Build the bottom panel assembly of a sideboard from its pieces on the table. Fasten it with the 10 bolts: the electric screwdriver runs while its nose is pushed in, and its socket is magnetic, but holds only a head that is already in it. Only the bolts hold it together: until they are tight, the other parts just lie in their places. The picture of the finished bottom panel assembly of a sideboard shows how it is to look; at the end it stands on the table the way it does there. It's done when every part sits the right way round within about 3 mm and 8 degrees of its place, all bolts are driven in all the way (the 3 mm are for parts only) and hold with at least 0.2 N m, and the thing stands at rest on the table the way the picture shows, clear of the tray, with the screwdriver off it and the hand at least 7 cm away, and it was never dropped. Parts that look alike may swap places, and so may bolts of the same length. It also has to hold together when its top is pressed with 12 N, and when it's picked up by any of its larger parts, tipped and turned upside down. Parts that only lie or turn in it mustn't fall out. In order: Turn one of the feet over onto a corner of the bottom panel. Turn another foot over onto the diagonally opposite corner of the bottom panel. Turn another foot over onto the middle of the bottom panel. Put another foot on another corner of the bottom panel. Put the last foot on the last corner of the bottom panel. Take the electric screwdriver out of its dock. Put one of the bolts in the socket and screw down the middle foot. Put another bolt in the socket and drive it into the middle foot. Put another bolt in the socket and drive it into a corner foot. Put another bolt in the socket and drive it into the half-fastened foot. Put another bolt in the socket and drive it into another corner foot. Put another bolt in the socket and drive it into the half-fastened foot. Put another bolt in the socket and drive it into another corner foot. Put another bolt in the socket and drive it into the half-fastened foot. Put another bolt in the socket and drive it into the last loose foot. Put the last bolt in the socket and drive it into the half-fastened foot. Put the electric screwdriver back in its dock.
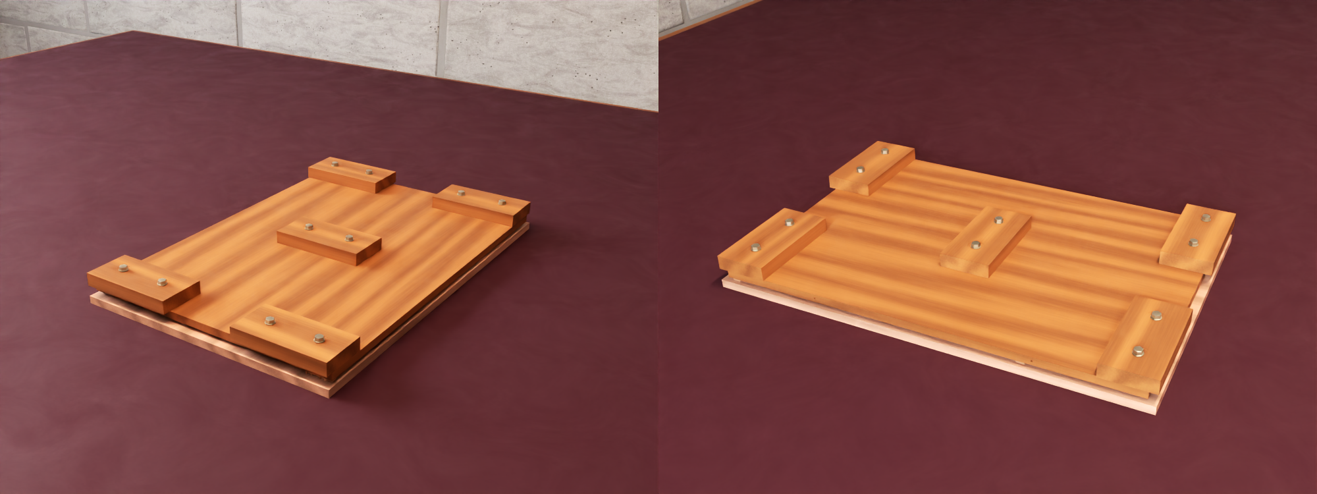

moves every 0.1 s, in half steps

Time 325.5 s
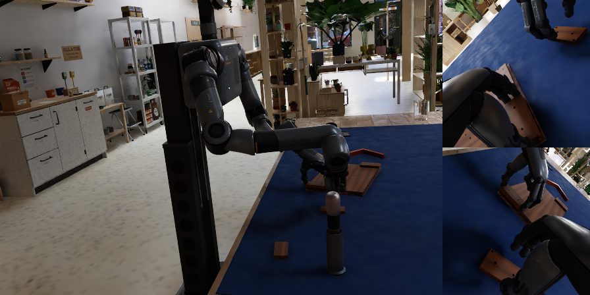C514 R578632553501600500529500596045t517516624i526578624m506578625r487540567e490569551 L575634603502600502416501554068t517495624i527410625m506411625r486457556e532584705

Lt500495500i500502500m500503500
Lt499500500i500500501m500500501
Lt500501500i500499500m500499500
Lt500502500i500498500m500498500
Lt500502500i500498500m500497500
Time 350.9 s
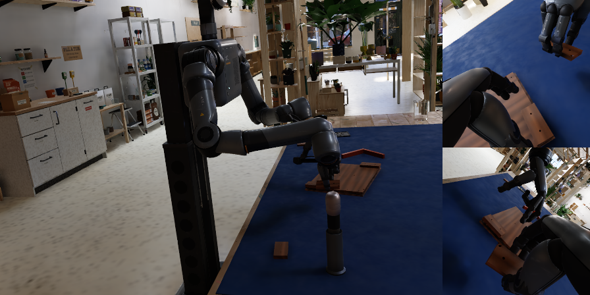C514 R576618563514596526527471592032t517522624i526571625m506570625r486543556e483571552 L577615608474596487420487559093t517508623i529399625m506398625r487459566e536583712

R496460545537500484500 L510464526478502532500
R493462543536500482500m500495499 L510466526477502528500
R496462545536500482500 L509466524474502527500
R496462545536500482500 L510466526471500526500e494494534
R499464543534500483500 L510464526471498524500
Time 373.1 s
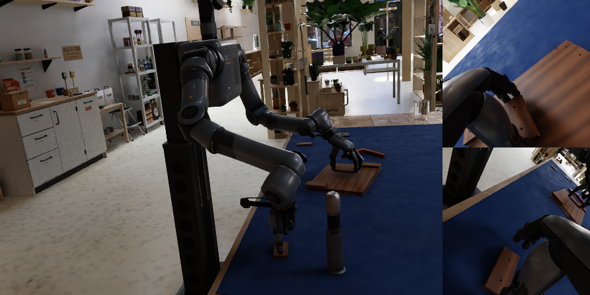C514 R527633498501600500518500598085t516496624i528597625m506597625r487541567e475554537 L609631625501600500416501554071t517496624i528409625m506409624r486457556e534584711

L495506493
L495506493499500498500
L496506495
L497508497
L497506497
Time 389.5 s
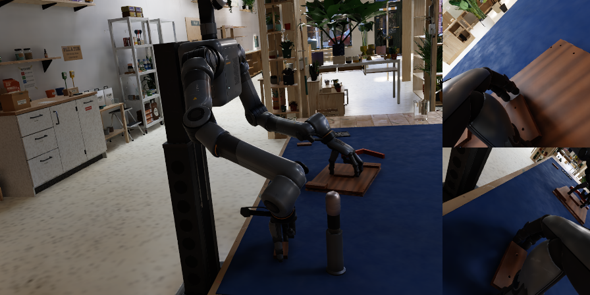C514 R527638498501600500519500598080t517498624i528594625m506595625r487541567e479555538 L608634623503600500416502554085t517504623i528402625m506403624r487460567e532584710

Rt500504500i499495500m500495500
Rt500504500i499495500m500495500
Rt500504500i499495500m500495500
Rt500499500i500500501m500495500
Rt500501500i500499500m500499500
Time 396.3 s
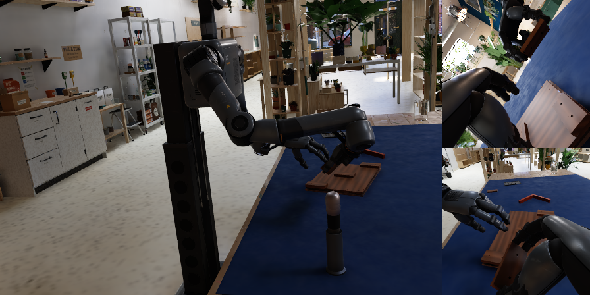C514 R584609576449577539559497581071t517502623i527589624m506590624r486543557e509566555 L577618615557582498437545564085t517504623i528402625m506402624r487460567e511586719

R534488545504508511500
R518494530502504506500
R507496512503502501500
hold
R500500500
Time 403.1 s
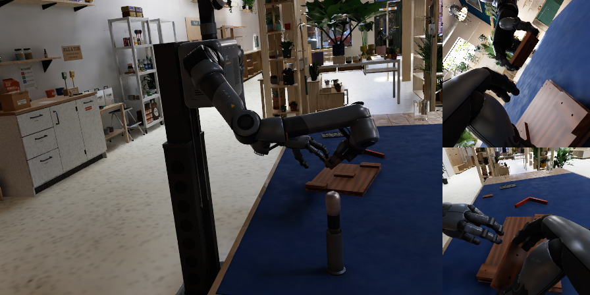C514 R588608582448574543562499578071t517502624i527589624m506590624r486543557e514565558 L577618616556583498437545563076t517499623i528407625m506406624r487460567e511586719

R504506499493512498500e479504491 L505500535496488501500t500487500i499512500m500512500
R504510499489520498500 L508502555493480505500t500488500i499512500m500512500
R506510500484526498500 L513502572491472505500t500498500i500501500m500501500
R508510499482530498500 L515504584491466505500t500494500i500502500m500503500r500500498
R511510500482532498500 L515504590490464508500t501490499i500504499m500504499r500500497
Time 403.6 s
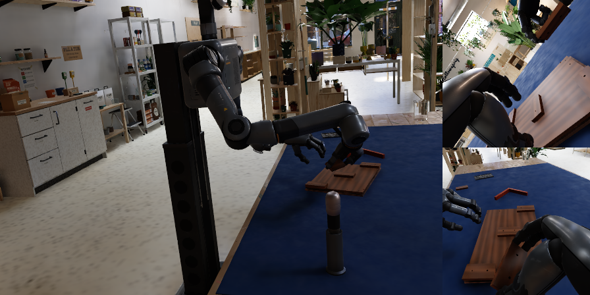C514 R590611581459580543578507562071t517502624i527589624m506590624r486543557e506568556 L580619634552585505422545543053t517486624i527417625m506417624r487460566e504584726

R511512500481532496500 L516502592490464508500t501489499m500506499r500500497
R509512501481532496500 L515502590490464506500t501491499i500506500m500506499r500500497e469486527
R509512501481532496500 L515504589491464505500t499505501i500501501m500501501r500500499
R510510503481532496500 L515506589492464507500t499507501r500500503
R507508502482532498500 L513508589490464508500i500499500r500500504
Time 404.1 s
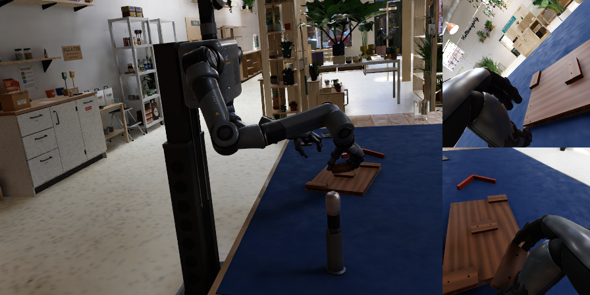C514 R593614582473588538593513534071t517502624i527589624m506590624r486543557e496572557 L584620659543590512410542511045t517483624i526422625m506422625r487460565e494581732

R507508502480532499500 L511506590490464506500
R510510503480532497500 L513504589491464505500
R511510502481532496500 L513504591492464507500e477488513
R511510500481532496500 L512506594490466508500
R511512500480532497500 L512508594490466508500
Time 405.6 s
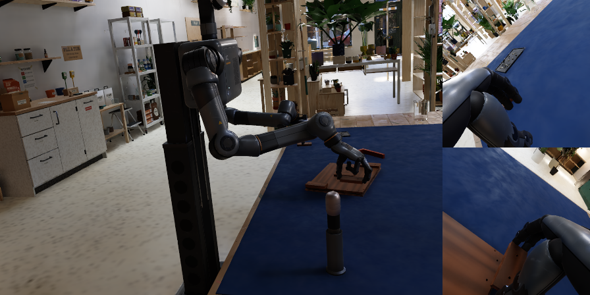C514 R602626582498600501586502448071t517502624i527589624m506590624r486543557e493583576 L593625733510599510441513420046t517484624i526422625m506422625r487460567e485578733

R501534502496506500500 L513506591492464507500e530510499
R496528501 L513506589492464507500
R496518501 L515506589492464507500
R498510501 L514512582492468507500
L511516573491472505500
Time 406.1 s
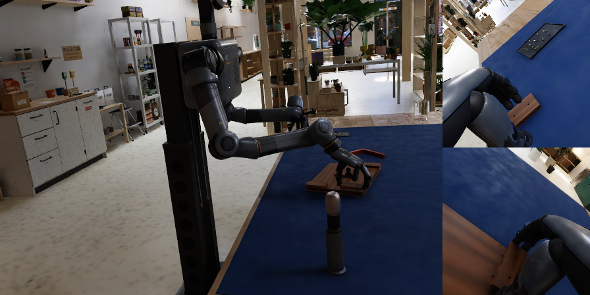C514 R602631582498600500585502447071t517502624i527589624m506590624r486543557e493583578 L596627756501600502469502405046t517485624i526422625m506422625r487460567e495581732

L508518559495478504500
L504520544497484503500e524500508
R499498498500502500500 L503518525499490503500
L502516510
R500500500 L501510502
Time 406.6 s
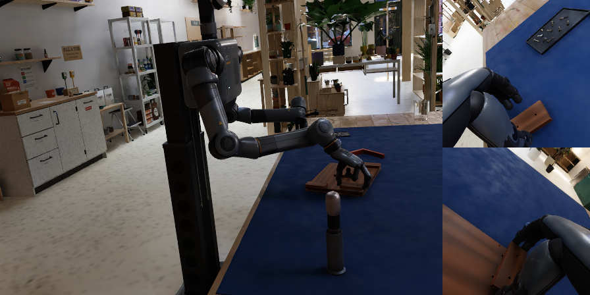C514 R602631582498600500584502446071t517502624i527589624m506590624r486543557e493583578 L597632764498600499479499402046t517485624i526422625m506422625r487460567e500581733

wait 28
Rt500510500
hold
hold
hold
Rt501510501
hold
hold
hold
Rm499496500
hold
hold
Rm499496500
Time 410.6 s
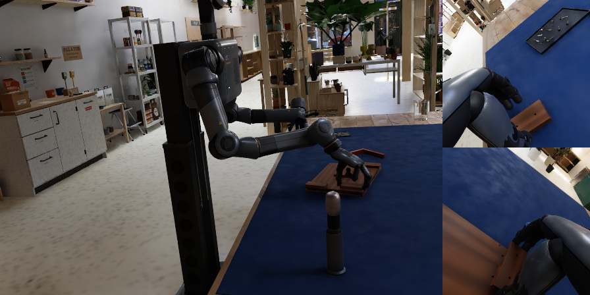C514 R602631582498600500584502446071t517502624i527589624m506590624r486543557e493583578 L597632764499600500479499402046t517485624i526422625m506422625r487460567e500581733

Rm499496500
Rm499496500
Rm499496500
Rm499496500
Rm499496500
Rm499496500
Rm499496500
Rm499496500
Rm499496500
Rm499496500
Rm499496500
Rm499496500
Rm499496500
Rm499496500
Rt502510501m499496500
Rm499496500
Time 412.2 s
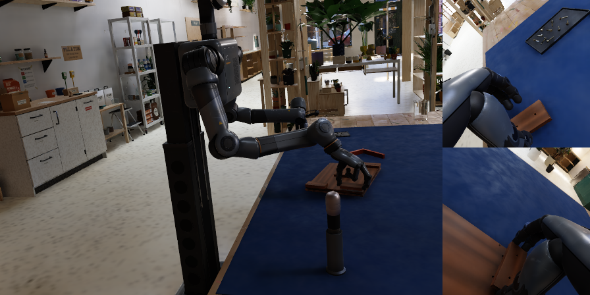C514 R602631582498600500584502446071t517502624i527589624m506590625r486543557e493583578 L597632764499600500479499402046t517485624i526422625m506422625r487460567e500581733

Rm499496500
Rm499496500
Rt500510500
hold
hold
R501500502
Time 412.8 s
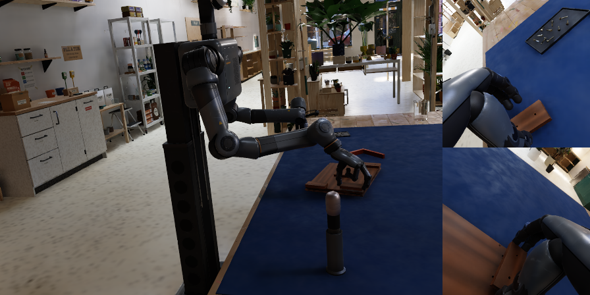C514 R602631582498600500584502446071t517502624i527589624m506590625r486543557e493583578 L597632764499600500479499402046t517485624i526422625m506422625r487460567e500581733

R504502505
R505502507
R503504507497500499500
R500506506
R500506506
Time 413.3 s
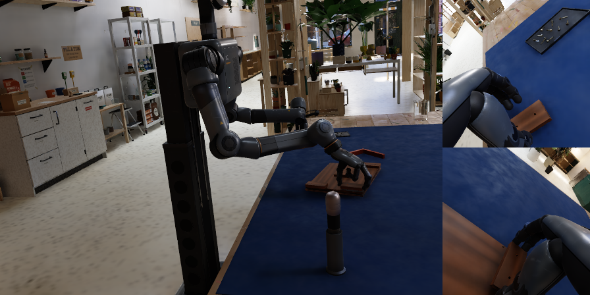C514 R603632584499600499584500446071t517502624i527589624m506590625r486543557e494583579 L597632764499600500479499402046t517485624i526422625m506422625r487460567e500581733

R503506507
R505506507
R505504507
R502504506
R501504504
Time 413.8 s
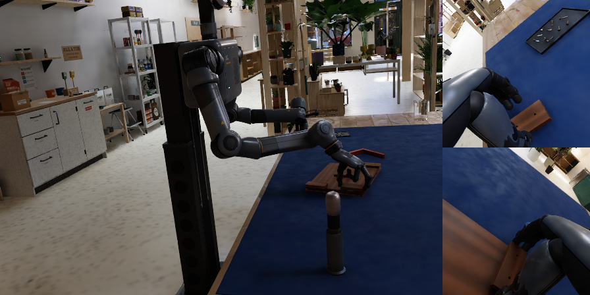C514 R603634585499600499584501446071t517502624i527589624m506590625r486543557e495583580 L597632764499600500479499402046t517485624i526422625m506422625r487460567e500581733

R500504500
hold
R499504498
R500506500
R500504500t500510501
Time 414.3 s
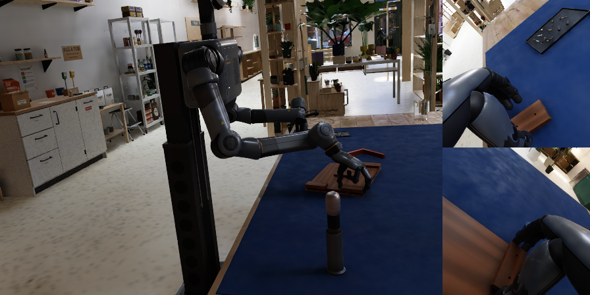C514 R603635585499600499584500446071t517502624i527589624m506590625r486543557e495583580 L597632764499600500479499402046t517485624i526422625m506422625r487460567e500581733

R500502500
hold
Rm499496499
R497502499m499496499
Rm499496499
Rm499496500
Rm499496500
Rm499496500
Rt500507501i500495501m499497500
Rt500502500i500498500m500499500
Rt500499500i500501500m500501500
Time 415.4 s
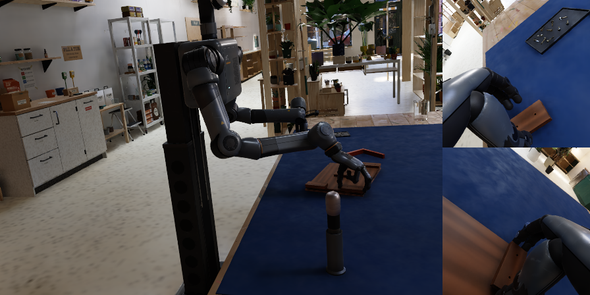C514 R603635585499600499584500446072t517502624i527590625m506590624r486543557e495583580 L597632764499600500479499402046t517485624i526422625m506422625r487460567e500581733

Rt500499500m500501500
R500502500t500498500i500502500m500502500
Rt500498500i500502500m500502500
Rt500494500i501507500m500507500r500499501
Rt500492499i501507500r500499505
Rt500493499m500505500
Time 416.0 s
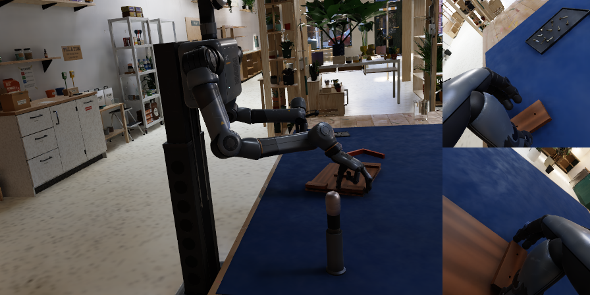C514 R603635585499600499584501446088t517494623i528598625m506598624r487542559e495583580 L597632764499600500479499402046t517485624i526422625m506422625r487460567e500581733

Rr500499505
Rt500500501r500499505
Rt500503500
Rr500499503
Rt500502500r500499502
hold
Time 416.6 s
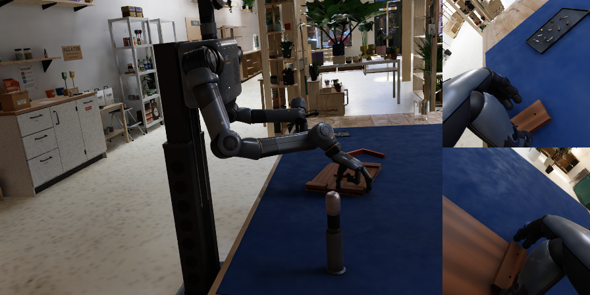C514 R603635585499600499584501446088t517495623i528599624m506599624r487540566e495583580 L597632764499600500479499402046t517485624i526422625m506422625r487460567e500581733

hold
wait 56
R500498500500498500500
R498498501
R498500501502498499500
hold
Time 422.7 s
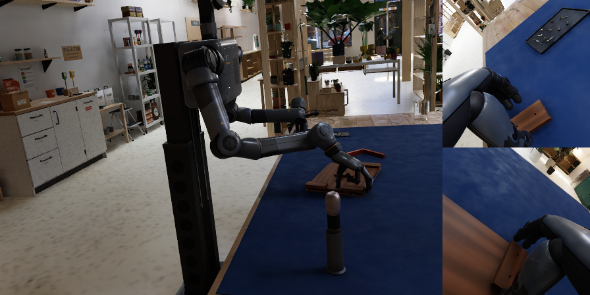C514 R603635585499600500585501448087t517495623i528599624m506599624r487540567e495583580 L597632764499600500479499402046t517485624i526422625m506422625r487460567e500581733

R498502501
hold
R500502500
hold
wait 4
Rt500500501
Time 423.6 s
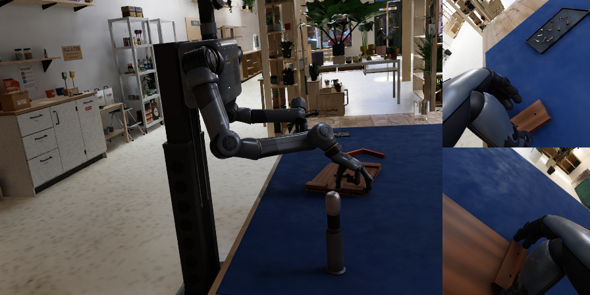C514 R603635586499600500585501448088t517494623i528599624m506599624r487540567e494583580 L597632764499600500479499402046t517485624i526422625m506422625r487460567e500581733

Rt500504501i500497500m500498500
Rt500506500i499494500m500495500
Rt500504500m500495500
Rt500503499i499494500m500495500
Rt500504500i499494500m500495500
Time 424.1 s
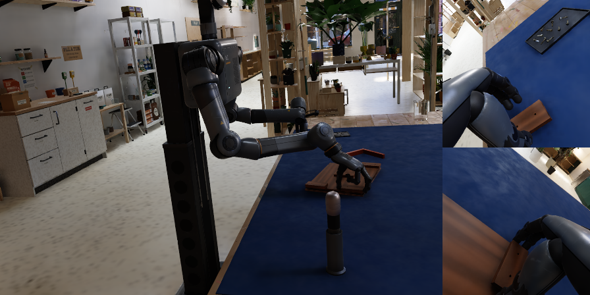C514 R603635586499600500585501448077t517498623i528592624m506593624r487540567e494583580 L597632764499600500479499402046t517485624i526422625m506422625r487460567e500581733

Rt500505500i499494500m500495500
Rt500506500i500501500m500495500
Rt500501500i500502500m500495500
Rt500502500i500498500m500499500
Rt500506501i500495500m500498500r500500499
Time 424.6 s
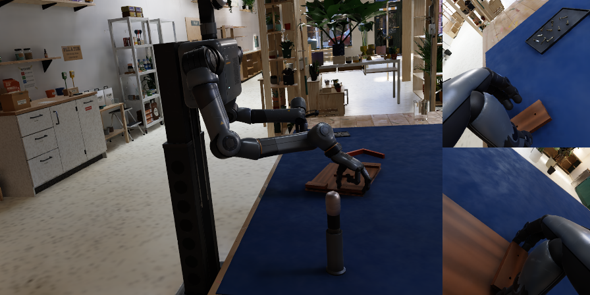C514 R603635586499600500585501448073t517499623i527589624m506589625r487540567e494583580 L597632764499600500479499402046t517485624i526422625m506422625r487460567e500581733

Rt500511501i499493500m500496500r500500497
Rt500514501m500495499
Rr500500497
Rt501513501i500494501m500495500r500500497
Rr500500497
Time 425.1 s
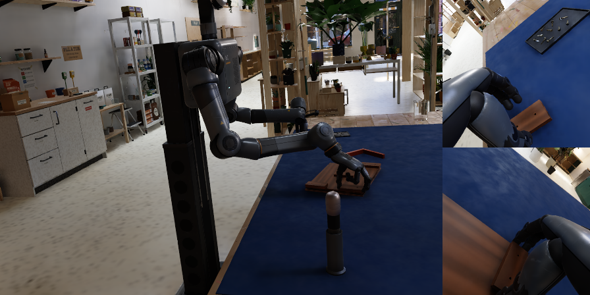C514 R603635586499600500585501447071t516501623i527588625m506588624r487540562e494583580 L596632764499600500479499402046t517485624i526422625m506422625r487460567e500581733

Rr500500497
Rr500500497
hold
Rr500501498
hold
Rr500501499
Rr500501499
Rr500501499
Rr500501499
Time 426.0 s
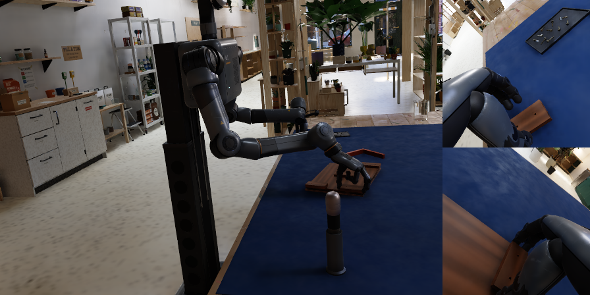C514 R603635586499600500585501448071t516501624i527588625m506588625r487542557e494583580 L596632764499600500479499402046t517485624i526422625m506422625r487460567e500581733

Rr500501499
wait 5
L500494500
R499500498 L500482500
R499494498 L500464500
R499488498 L500440500
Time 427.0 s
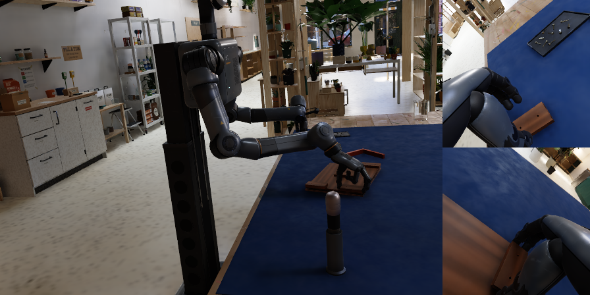C514 R603635585499600500585501447071t517501624i527588625m506589625r486543556e494583580 L597629764499600500479499402046t517485624i526422625m506422625r487460567e500581733

R500474500m500494499 L500432500
R500458500500502500500 L500442500
R500444500500506500500 L500460500e505498509
R502440499500508500500 L501482497
R502444499498508501500
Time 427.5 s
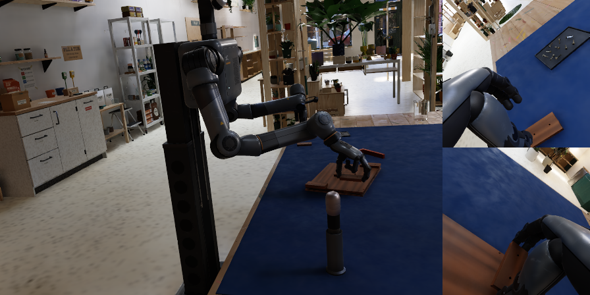C514 R603623585499600500583501444071t517501624i527588625m506588625r486543556e495583580 L597616764499600500479499402046t517485624i526422625m506422625r487460567e501581735

R501458502498508501500
R500474500500506500500 L500500500
hold
hold
R500500500
hold
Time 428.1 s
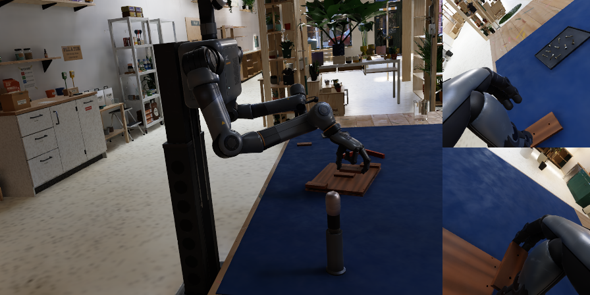C514 R603617585499600499581501441071t517501624i527588625m506588625r486543556e496583581 L597616764499600500479499402046t517485624i526422625m506422625r487460567e501581735

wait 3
B500500502
R502500506 L495500504500498500500 B501500507
R508500514500496500500 L488500513500496500500 B503500516
R514500527500494500500e515496501 L478500526500494500500 B505500526
R520500535500492500500 L472500532500492500500 B506500535
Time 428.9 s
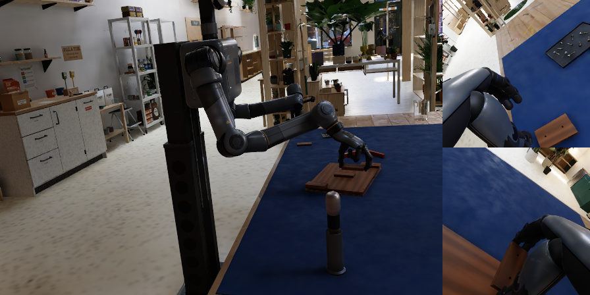C514 R608617593499600500584500446071t517501624i527588625m506588625r486543556e502583582 L591616771499600500485499401046t517485624i526422625m506422625r487460567e497581735

R519500538500492500500 L467502532500492500500 B507500543
R514498537500492500500i500493500 L468500529499492498500 B509500550
R511500534500494500500 L469498525499492498500 B510501557
R512500532500494500500 L472500521500494500500 B511501563
R509500529500494500500 L470502518500494500500 B512501569
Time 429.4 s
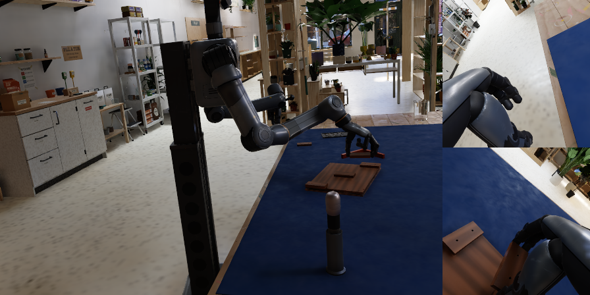C514 R625617628499600499595501470071t517501624i527588625m506588624r486543556e525582591 L562616795499600499512499401046t517485624i526422625m506422625r487460567e481579736

R504498526500494500500 L473502514500494500500e484494502 B513501573
R501498525500494500500 L476500511500494500500 B514501577
R500500522 L478498509 B515501580
R500500517500496500500 L481500505500498500500 B515501582
R501500513 L486500503500498500500 B515501584
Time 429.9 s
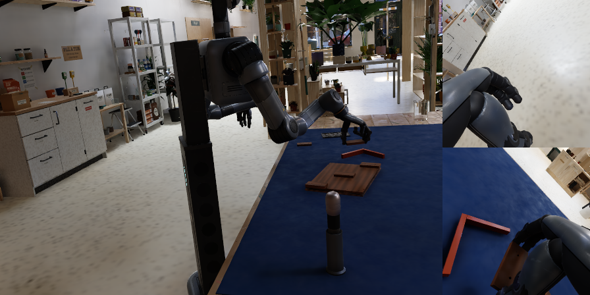C514 R634617677499600499600501503071t517501624i527588625m506588624r486543556e551581609 L520616814500600499543499410046t517485624i526422625m506422625r487460567e462578731

R499500509 L490500502500498500500 B515501584
L494500500 B515501583
L500500500 B514501581
R500498496t502513501 L504500500 B514501578
R503498490i500494500 L511500500500502500500 B513501574
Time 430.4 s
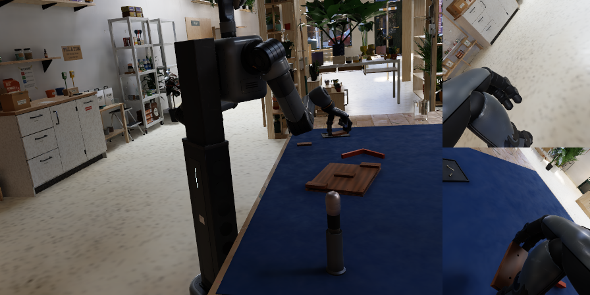C514 R628617723500600499594501533070t517501624i527588625m506588624r486543556e569581633 L477616818500600499569499428046t517485624i526422625m506422625r487460567e448578722

R507500485500502500500 L516498502 B512501569
R510500481502504499500t501513500 L521498505500504500500 B511501563
R511500479502506499500t500512500 L526500505500506500500 B511501556
R514500475500506500500 L530500506500506500500 B509501550
R518500474500506500500 L533500509500506500500 B508501542
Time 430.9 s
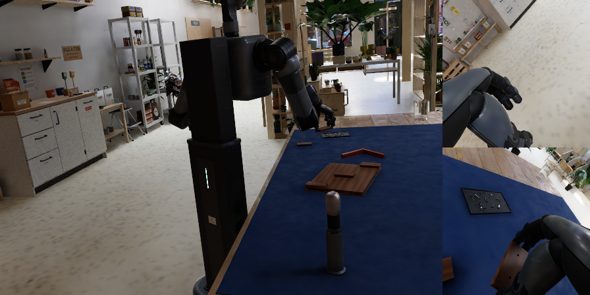C514 R618617750500600499586500551070t517501623i527588625m506588624r486543556e578582650 L452616815501600499581499442046t517485624i526422625m506422625r487460567e442579715

R520500473500506500500m500495500 L534498511500506500500 B506501534
R521500471500508500500 L537498512500506500500 B505501525
R522500468500508500500 L541500512500508500500e505502519 B503500517
R522498468500508500500 L542500514500508500500 B501500508
R524500467500508500500e509500477 L539498513500508500500
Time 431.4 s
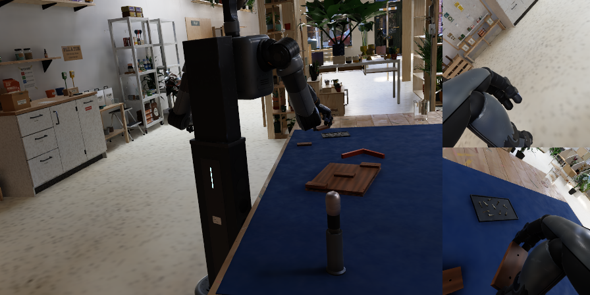C514 R618617754500600499585500552070t517501623i527588625m506588625r486543556e581583653 L451616816500600498583499444046t517485624i526422625m506422625r487460567e441580716

R520500473500506500500 L533498509500506500500
R513500482500504500500 L524500506500504500500
R506500489 L514500503
hold
L500500500
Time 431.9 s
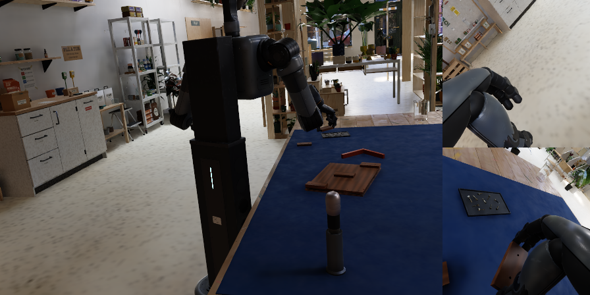C514 R621617749500600499587500549070t517501623i527588625m506588625r486543556e582583650 L456616818500600498581499441046t517485624i526422625m506422625r487460567e443581719

hold
hold
hold
hold
Ri500494500
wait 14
Rt500512501i500494500
Ri500494500
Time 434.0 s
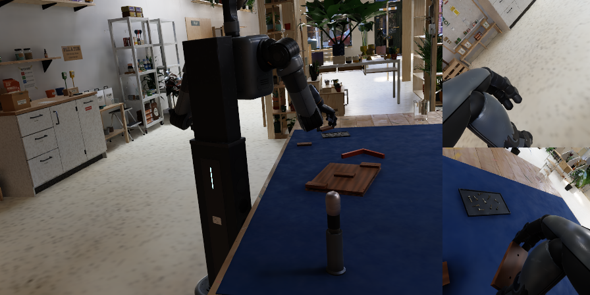C514 R621617749500600499587500549071t517501624i527588625m506589625r486543556e582583650 L456616818501600498581499441046t517485624i526422625m506422625r487460567e443581719

Ri500494500
Ri500494500
Ri500494500
Ri500494500
Ri500494500
Ri500494500
Ri500494500
Rt501512500i500494500
Ri500494500
Ri500494500
Ri500494500
Ri500494500
Ri500494500
hold
Rt502512501
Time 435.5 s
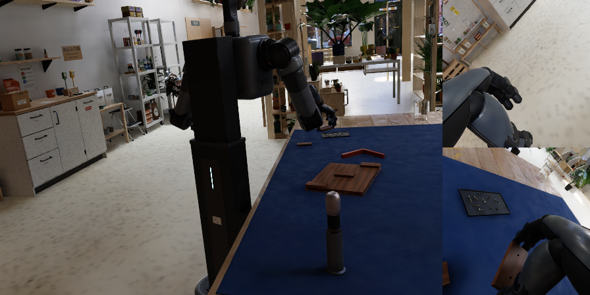C514 R621617749500600499587500549070t516501623i527588625m506589625r486543556e582583650 L456616818501600498581499441046t517485624i526422625m506422625r487460567e443581719

hold
hold
hold
Rt500512500
hold
hold
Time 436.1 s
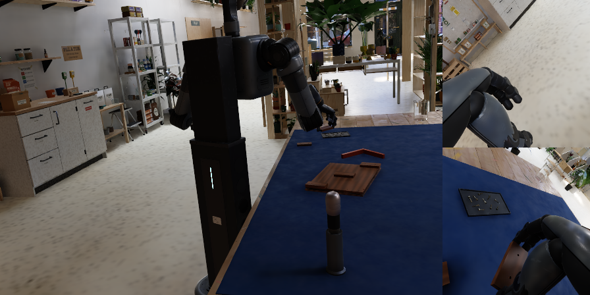C514 R621617749500600499587500549070t517501623i527588624m506589625r486543556e582583650 L456616818501600498581499441046t517485624i526422625m506422625r487460567e443581719

hold
Rt501512501
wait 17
R500500496500502500500
R498502488500504500500
R496502474500510500500
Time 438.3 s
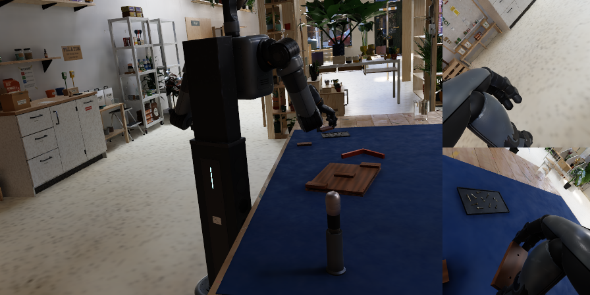C514 R621617748500600499588500547071t517501624i527588624m506589625r486543556e582583649 L456616818501600498581499441046t517485624i526422625m506422625r487460567e443581719

R495506448500516500500
R493508426498524501500
R490508412498530501500
R489506404498532501500i500494500
R486508401497534499500
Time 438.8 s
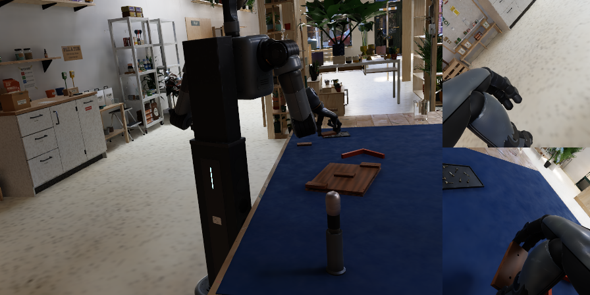C514 R619619726499600499597501524071t517501624i527588624m506589625r486543556e573586636 L456616818501600498581499441046t517485624i526422625m506422625r487460567e443581719

R487508400497534499500i500494500e459500438
R491506398498534501500i500494500
R492504396496534501500i500494500
R489506399496534501500i500494500
R486510401497534499500i500494500
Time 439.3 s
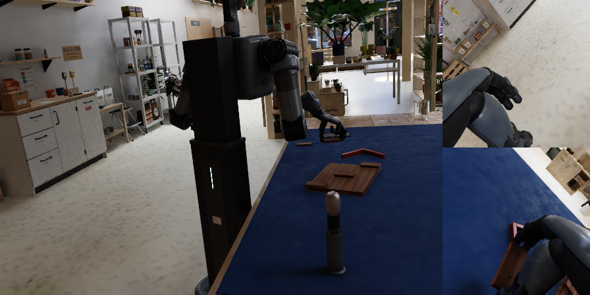C514 R616621699499600498600501493071t517501624i527588624m506589625r486543556e560584620 L456616818501600498581499441046t517485624i526422625m506422625r487460567e443581719

R481510400497534499500i500494500e451480446
R481506400496534501500i500494500
R484504401498534501500i500494500
R486506402498534501500i500494500
R488508406498532501500i500494500
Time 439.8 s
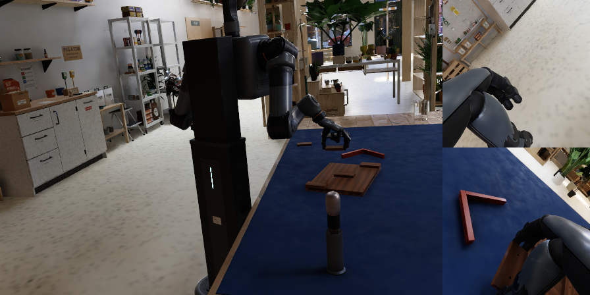C514 R612623672497600497593501462071t517501624i527588624m506589625r486543556e546578606 L456616818501600499581499441046t517485624i526422625m506422625r487460567e443581719

R489512416498528501500i500494500e461472466
R491518431497522499500i500494500
R493526449497516499500i500494500
R497530469498510501500i500494500
R499528485498506501500i500494500
